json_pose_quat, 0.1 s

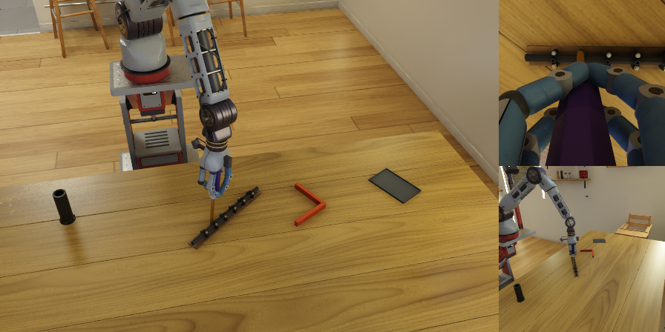R 755 145 144, 8 -10 -99, -62 77 -13, 0, tips 21 -1 143, 18 10 146, -18 6 144, -18 -7 145. Base. Camera 1806 4 1125, -74 17 -64, 22 98 1
{"arm": {"position": [0.755, 0.145, 0.144], "rotation": [0.023, -0.331, 0.942, -0.059], "gripper": 0.000, "thumb": [0.021, -0.001, 0.143], "index": [0.018, 0.010, 0.146], "middle": [-0.018, 0.006, 0.144], "ring": [-0.018, -0.007, 0.145]}, "base": [0.000, 0.000, 0.000]}

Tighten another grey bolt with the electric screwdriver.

{"arm": {"position": [0.743, 0.158, 0.138], "rotation": [0.046, -0.328, 0.935, -0.129], "thumb": [0.018, 0.017, 0.132], "index": [0.018, -0.027, 0.122], "middle": [-0.018, -0.023, 0.123], "ring": [-0.018, 0.028, 0.121]}}
